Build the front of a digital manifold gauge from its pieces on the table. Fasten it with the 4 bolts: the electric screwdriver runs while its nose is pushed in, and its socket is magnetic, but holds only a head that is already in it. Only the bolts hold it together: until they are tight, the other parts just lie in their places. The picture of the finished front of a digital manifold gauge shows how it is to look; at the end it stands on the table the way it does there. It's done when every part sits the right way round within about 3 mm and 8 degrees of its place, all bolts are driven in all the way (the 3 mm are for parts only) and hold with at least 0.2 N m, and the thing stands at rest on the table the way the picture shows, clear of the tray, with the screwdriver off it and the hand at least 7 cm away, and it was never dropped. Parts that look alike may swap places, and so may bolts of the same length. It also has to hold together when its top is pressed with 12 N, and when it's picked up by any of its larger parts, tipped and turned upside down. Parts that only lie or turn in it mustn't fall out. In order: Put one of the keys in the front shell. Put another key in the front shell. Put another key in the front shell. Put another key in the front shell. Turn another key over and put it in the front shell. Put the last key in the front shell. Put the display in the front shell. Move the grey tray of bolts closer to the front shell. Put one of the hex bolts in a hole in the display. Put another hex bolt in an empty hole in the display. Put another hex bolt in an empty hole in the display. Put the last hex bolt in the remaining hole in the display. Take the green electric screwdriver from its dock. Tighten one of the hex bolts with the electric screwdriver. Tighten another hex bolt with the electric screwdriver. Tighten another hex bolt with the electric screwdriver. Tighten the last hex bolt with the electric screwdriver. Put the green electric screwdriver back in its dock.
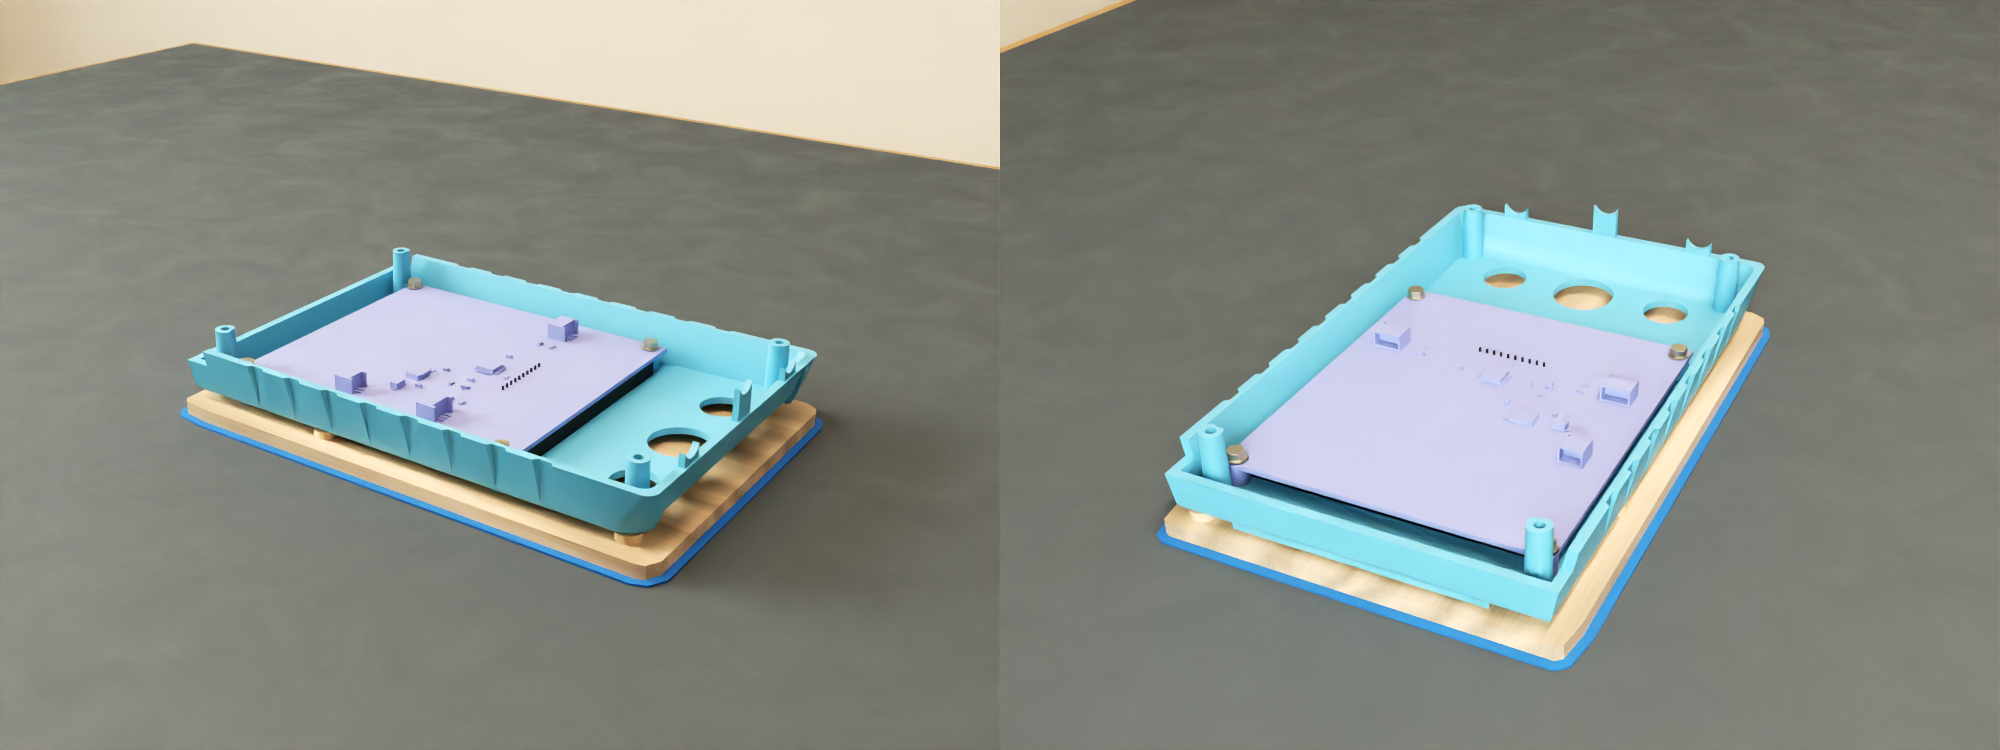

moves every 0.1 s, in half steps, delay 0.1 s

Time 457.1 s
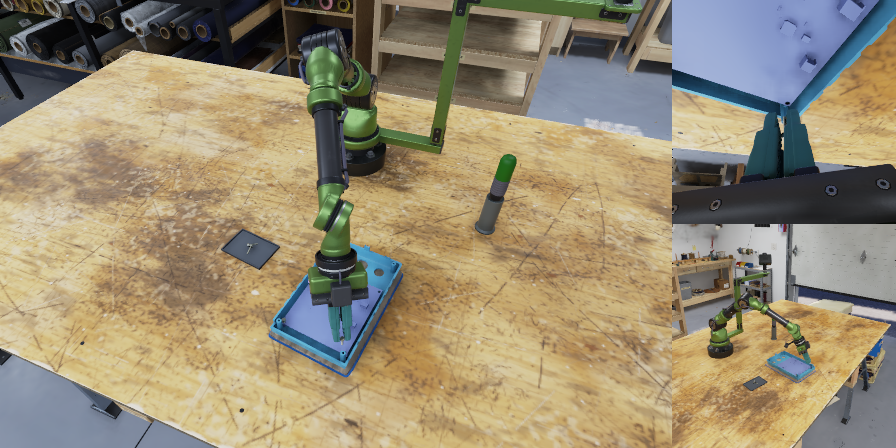C545 R499667337505590456599502515008e492579431

R503520500
hold
hold
hold
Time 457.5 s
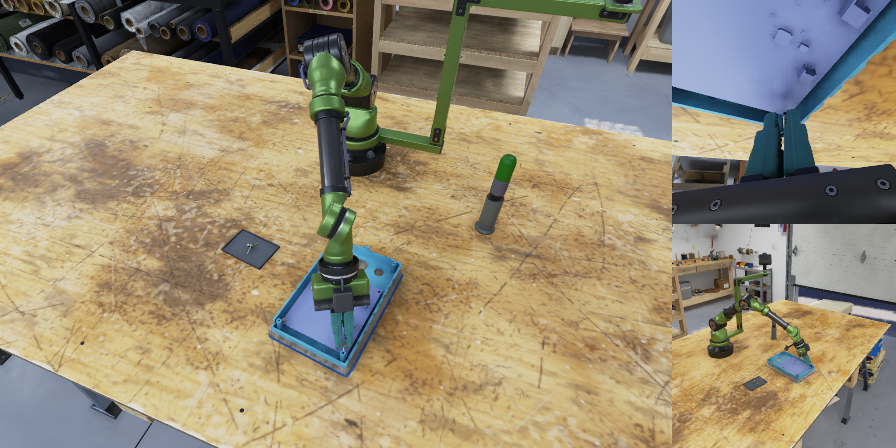C545 R500670337504589455599503515008e493581430

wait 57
R501502499
R501504499
R501506499
R500506500
hold
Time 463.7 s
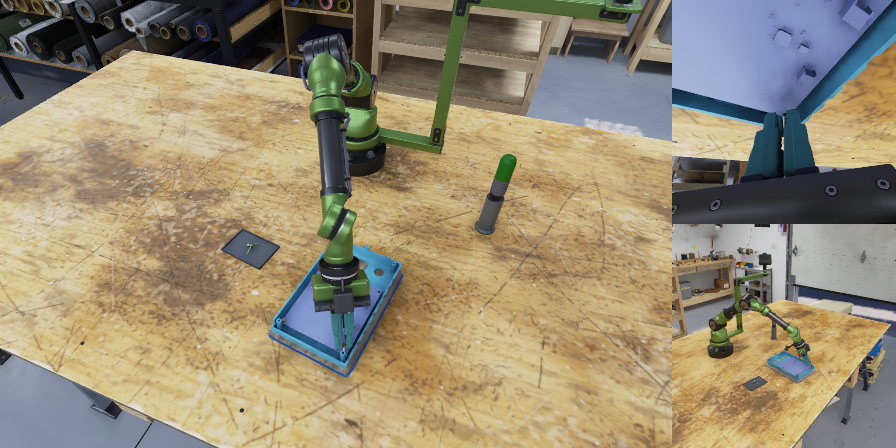C545 R500671337504589455599503515008e493581430

R500502503
R499502501
R499502499
hold
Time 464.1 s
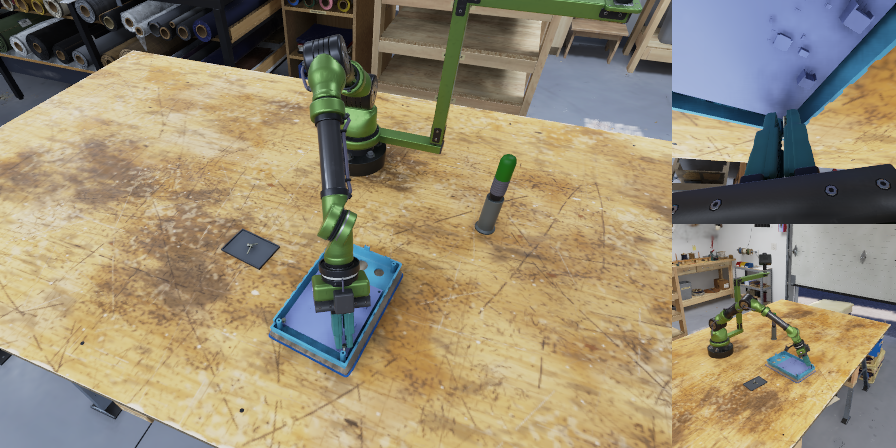C545 R500672337504589455599503515008e493581430

R501500499
hold
R503500500
hold
R501502501
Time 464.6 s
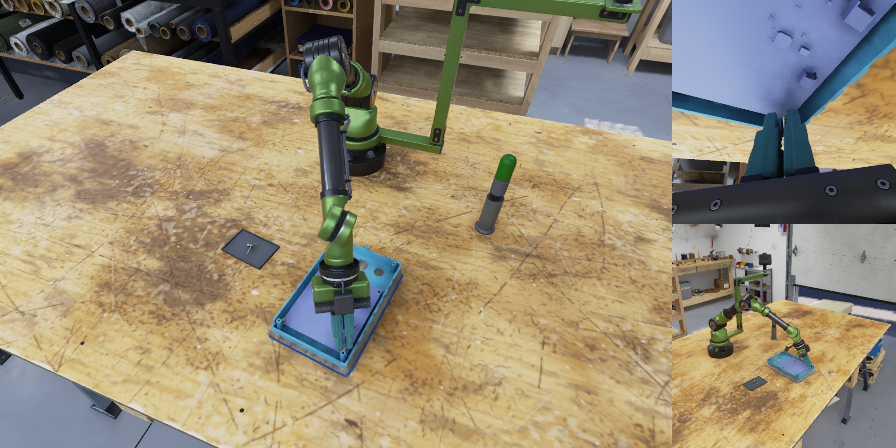C545 R500672336504589455599503515008e493581429

hold
R499500501
hold
R499502499
R500504500
R500506500
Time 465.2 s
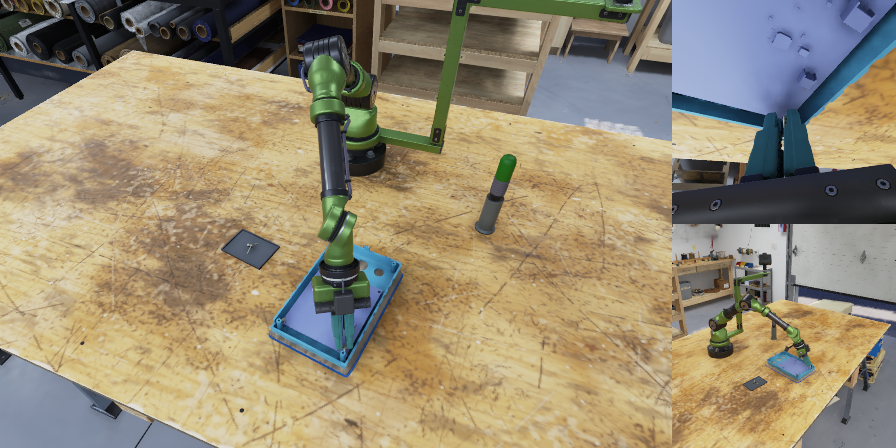C545 R500672336504589455599503515008e493581430

hold
hold
hold
hold
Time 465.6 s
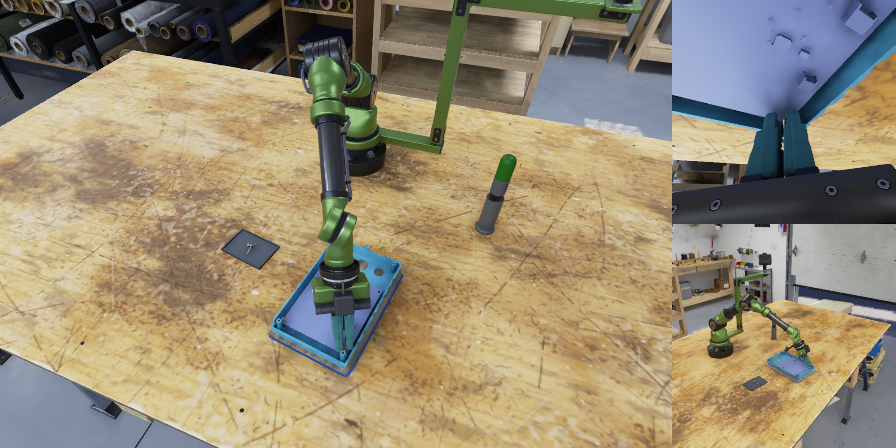C545 R500673336504589455599503515008e493582429

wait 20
R501500501500500500505
R501500501500500500504
hold
R500500500
hold
hold
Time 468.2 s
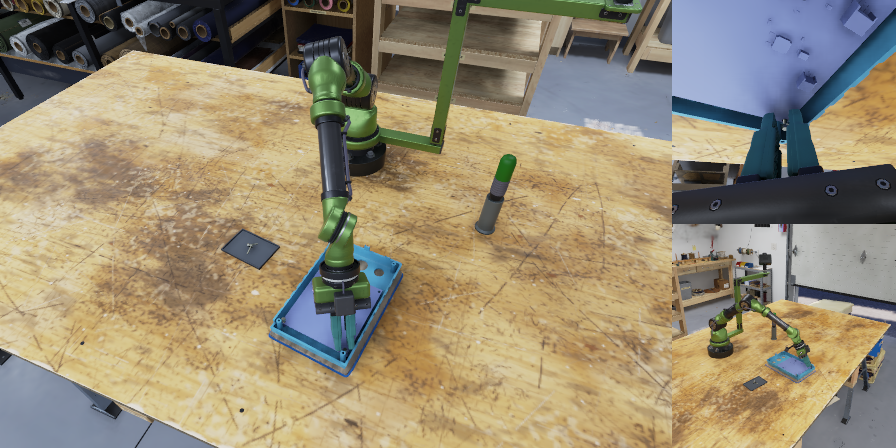C545 R500673336504589455599503515012e493582429

hold
hold
hold
hold
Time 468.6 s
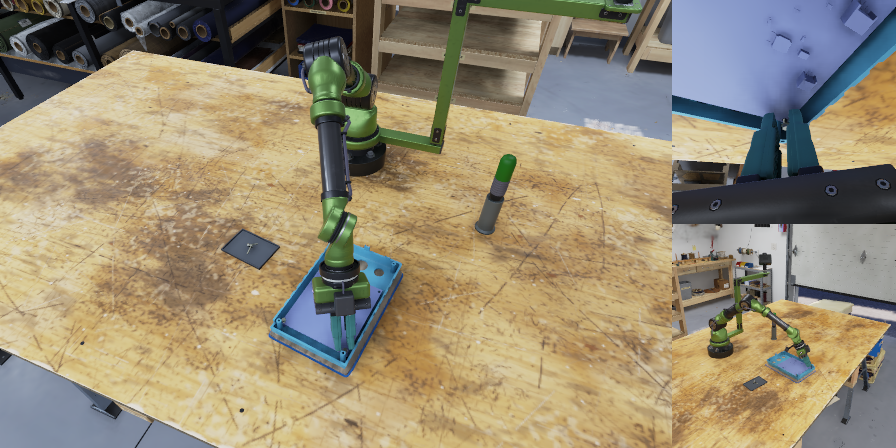C545 R500673336504589455599503515012e493582429

hold
hold
hold
hold
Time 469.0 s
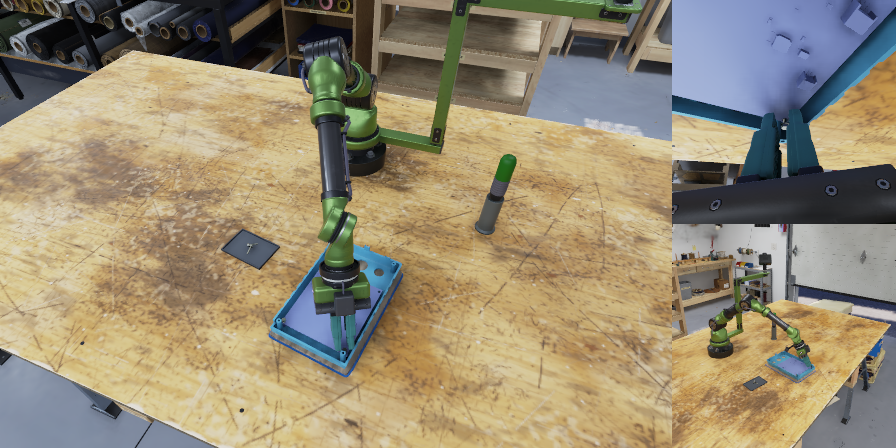C545 R500673336504589455599503515012e493582429

hold
hold
hold
hold
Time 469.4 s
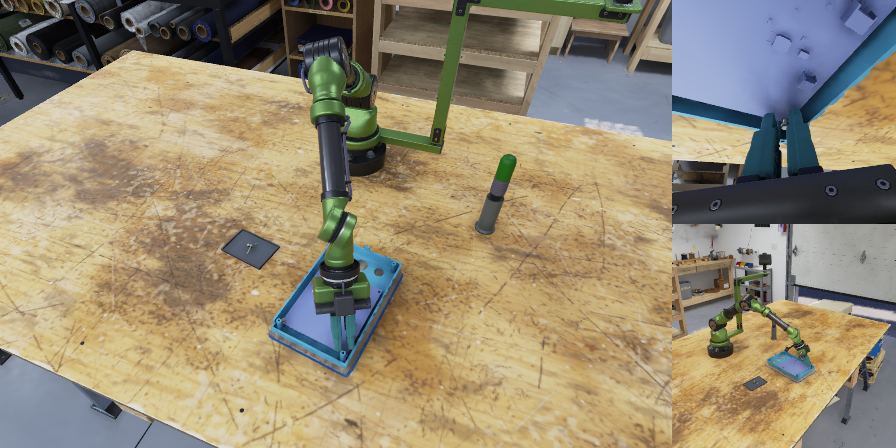C545 R500673336504589455599503515012e493582429

hold
hold
hold
hold
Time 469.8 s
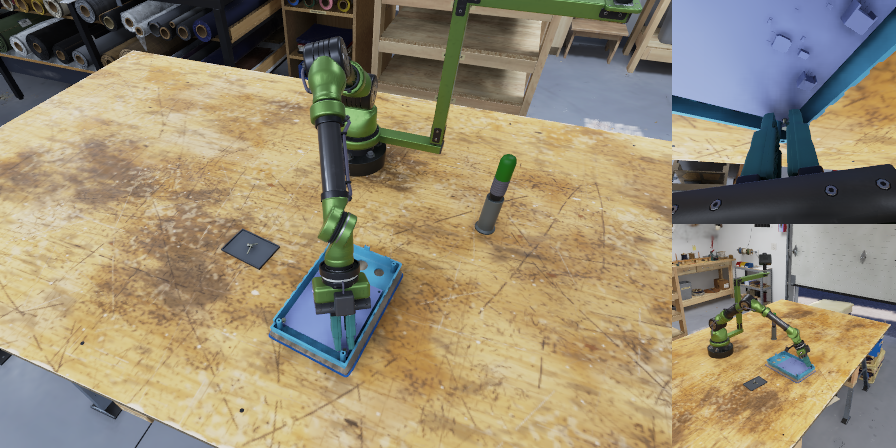C545 R500673336504589455599503515012e493582429

hold
hold
hold
hold
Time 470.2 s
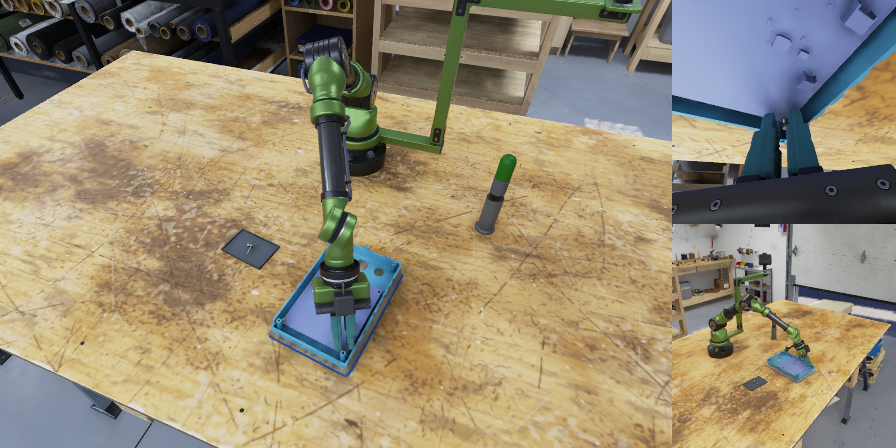C545 R500673336504589455599503515012e493582429

hold
hold
hold
hold
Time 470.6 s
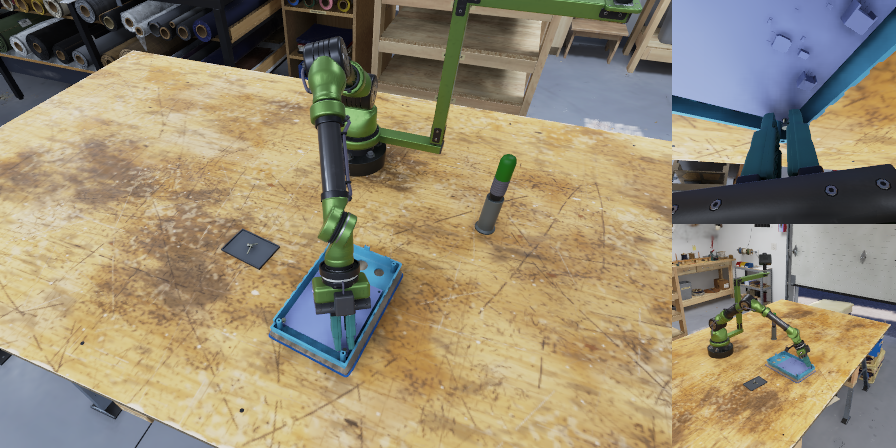C545 R500673336504589455599503515012e493582429

hold
hold
hold
hold
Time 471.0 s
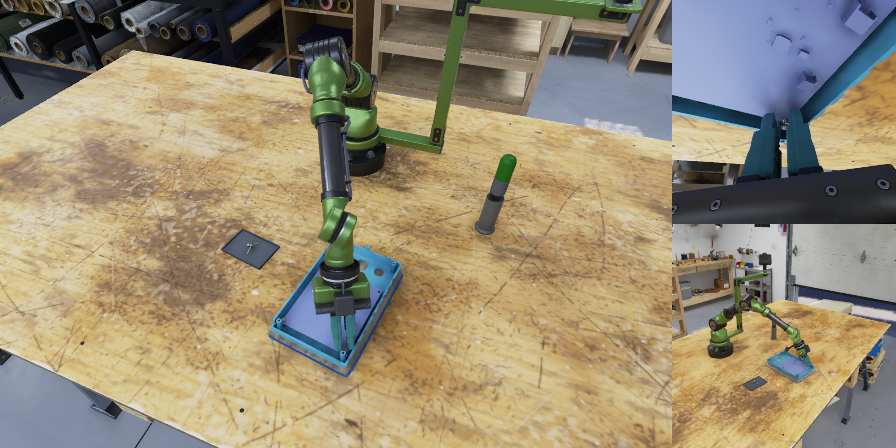C545 R500673336504589455599503515012e493582429

hold
hold
hold
hold
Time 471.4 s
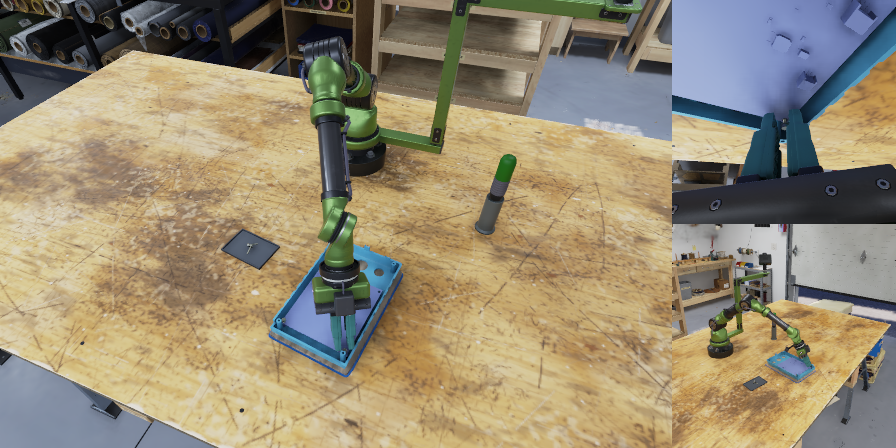C545 R500673336504589455599503515012e493582429

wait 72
R500500500500500500518
R498492504
R494484508501498499500e485492510
R479482527506494500500
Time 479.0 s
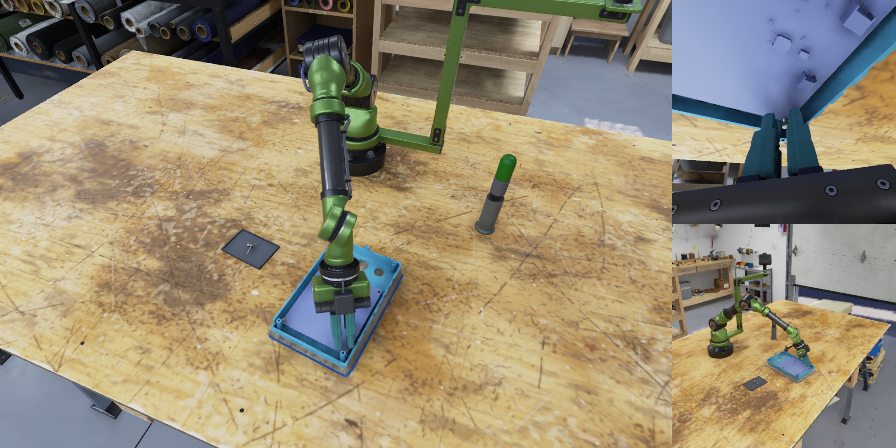C545 R500671337505589455599502515012e492581430

R460484549510488502500
R446486566514484504500
R436488576515482502500
R433490578517482504500
